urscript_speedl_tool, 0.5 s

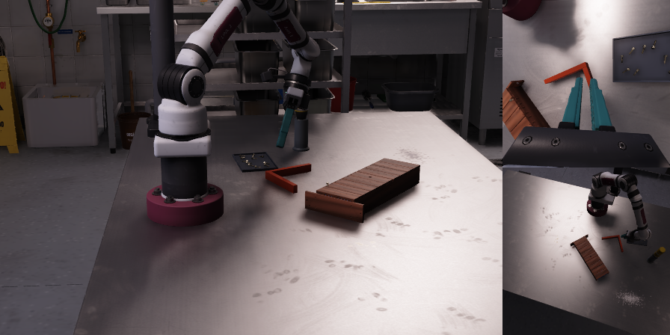R 71 537 1899, -27 89 -36, -6 36 93, 12. Camera 621, 0 30 95, 100 1 0

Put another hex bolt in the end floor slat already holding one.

speedl(in_tool([0.056, 0.128, 0.022, -0.66, -0.29, 0.78]), a=5)
rq_move(217)
